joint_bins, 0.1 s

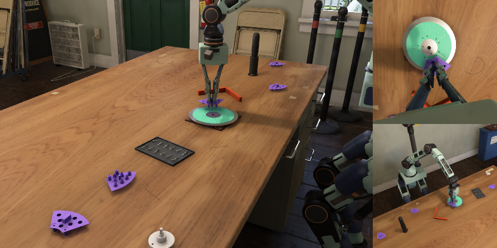R joints -38 50 -26 81 25 54 68, 571 214 65, 0 0 -100, 88 47 0, 7. Torso joints 305. Base. Camera 108 1313 509, 41 -81 -42, -89 -46 1

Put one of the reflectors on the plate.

128 128 128 128 128 128 127 8 128 128 128 128
